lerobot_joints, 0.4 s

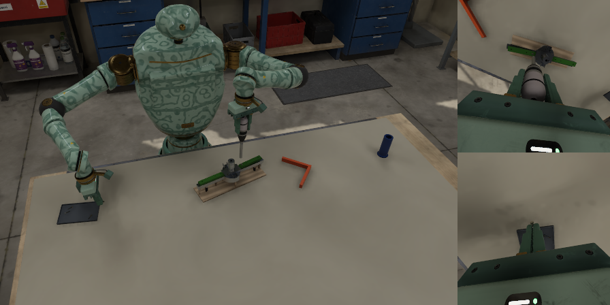R joints 72 69 -70 93 -122 92 -92, 497 -409 56, 4 13 -99, 100 -5 4, 2. L joints 102 40 -71 111 146 -134 -42, 466 164 262, 2 -3 -100, 29 -96 3, 36. Torso joints 251. Base. Camera 1556 -194 1159, -72 20 -66, 27 96 0
{"right_j1.pos": 71.6, "right_j2.pos": 68.7, "right_j3.pos": -70.5, "right_j4.pos": 93.4, "right_j5.pos": -122.4, "right_j6.pos": 92.0, "right_j7.pos": -91.8, "right_grip.pos": 1, "left_j1.pos": 102.0, "left_j2.pos": 40.1, "left_j3.pos": -71.4, "left_j4.pos": 110.9, "left_j5.pos": 146.1, "left_j6.pos": -133.6, "left_j7.pos": -41.9, "left_grip.pos": 33, "t1.pos": 250.6, "forward.pos": 0.0, "left.pos": 0.0, "turn_left.pos": 0.0}

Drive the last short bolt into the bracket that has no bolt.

{"right_j1.pos": 66.4, "right_j2.pos": 65.9, "right_j3.pos": -65.6, "right_j4.pos": 106.5, "right_j5.pos": -118.6, "right_j6.pos": 84.9, "right_j7.pos": -72.2, "right_grip.pos": 0, "left_j1.pos": 92.5, "left_j2.pos": 37.6, "left_j3.pos": -54.8, "left_j4.pos": 105.7, "left_j5.pos": 150.5, "left_j6.pos": -131.2, "left_j7.pos": -66.5, "left_grip.pos": 24, "t1.pos": 250.6, "forward.pos": 0.0, "left.pos": 0.0, "turn_left.pos": 0.0}
